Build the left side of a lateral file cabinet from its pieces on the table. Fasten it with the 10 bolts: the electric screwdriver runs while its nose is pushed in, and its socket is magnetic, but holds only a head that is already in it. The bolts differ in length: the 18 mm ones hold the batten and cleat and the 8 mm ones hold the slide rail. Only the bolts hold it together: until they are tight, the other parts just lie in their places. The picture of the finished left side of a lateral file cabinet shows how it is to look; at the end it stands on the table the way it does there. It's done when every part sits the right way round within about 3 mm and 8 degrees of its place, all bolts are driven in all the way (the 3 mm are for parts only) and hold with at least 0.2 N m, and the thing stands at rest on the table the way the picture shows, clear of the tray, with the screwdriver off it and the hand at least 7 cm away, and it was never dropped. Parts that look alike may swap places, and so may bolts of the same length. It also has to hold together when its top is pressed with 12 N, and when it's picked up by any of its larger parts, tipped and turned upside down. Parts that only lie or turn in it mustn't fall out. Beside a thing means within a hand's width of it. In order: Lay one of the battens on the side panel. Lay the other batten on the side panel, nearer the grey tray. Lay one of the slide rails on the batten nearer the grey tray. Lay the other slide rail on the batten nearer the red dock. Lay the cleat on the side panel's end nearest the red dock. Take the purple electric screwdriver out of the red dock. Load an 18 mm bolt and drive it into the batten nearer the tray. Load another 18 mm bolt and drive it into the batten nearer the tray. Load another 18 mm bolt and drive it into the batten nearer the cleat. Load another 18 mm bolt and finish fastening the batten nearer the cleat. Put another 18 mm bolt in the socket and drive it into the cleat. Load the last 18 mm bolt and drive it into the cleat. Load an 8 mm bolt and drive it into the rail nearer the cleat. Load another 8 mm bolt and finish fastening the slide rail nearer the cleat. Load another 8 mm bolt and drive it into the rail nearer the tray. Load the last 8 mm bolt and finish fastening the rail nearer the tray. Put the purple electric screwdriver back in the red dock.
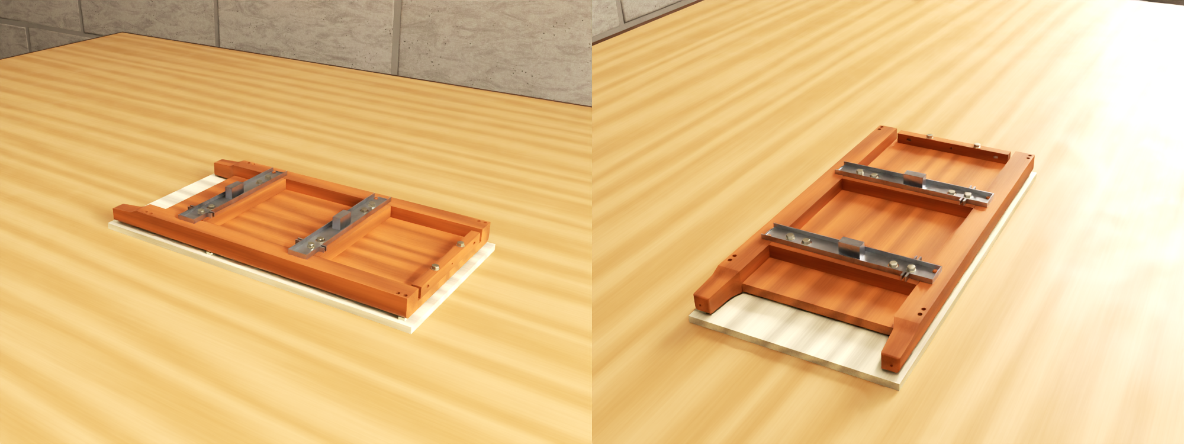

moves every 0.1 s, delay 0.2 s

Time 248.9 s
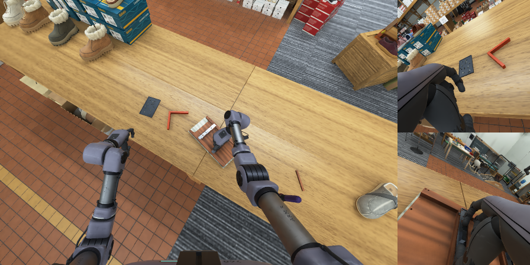C569 R531716314497600495413495450021t515521608i523571609m505544574r489540566l473538559e546635260 L412680307500600500500500400026t516482608i523425610m505456574r489460566l473462559e414649204 E500569

R500476499t500501500
R500476499t499502500
R500483500
R500492500
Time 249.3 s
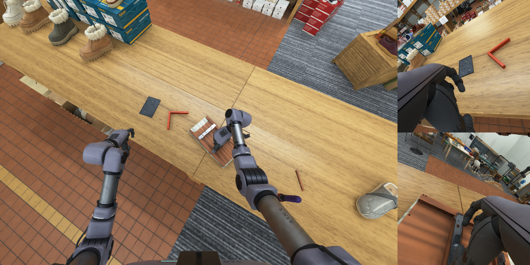C569 R531709314497600495414495450022t516521608i523571609m505544574r489540566l473538559e546638256 L412680307500600500500500400026t516482608i523425610m505456574r489460566l473462559e414649204 E500569

R500498500t500501500
hold
hold
hold
hold
